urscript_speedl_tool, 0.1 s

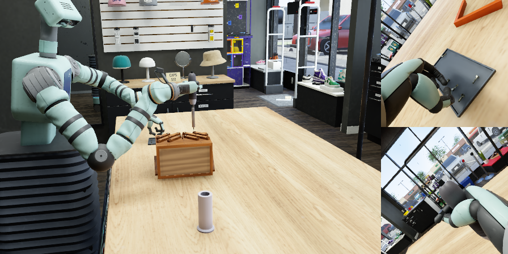R 15 218 1414, 32 -2 95, 95 1 -32, 0, tips 11 47 97, 17 25 96, 5 35 64. L -181 522 1728, -1 100 -6, -99 0 15, 0, tips 15 -30 90, 16 -49 92, 5 -37 62. Base. Camera 543, -1 27 96, 100 3 0

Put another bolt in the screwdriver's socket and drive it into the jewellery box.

speedl(in_tool([0.000, 0.000, 0.000, 0.00, 0.00, 0.00]), a=5) # right
rq_move(255) # right
set_thumb([0.000, 0.000, 0.000]) # right
set_index([0.000, 0.000, 0.000]) # right
set_middle([0.000, 0.000, 0.000]) # right
speedl(in_tool([0.000, 0.000, 0.000, 0.00, 0.00, 0.00]), a=5) # left
rq_move(255) # left
set_thumb([0.000, 0.000, 0.000]) # left
set_index([0.000, 0.000, 0.000]) # left
set_middle([0.000, 0.000, 0.000]) # left
set_base([0.000, 0.000, 0.00])
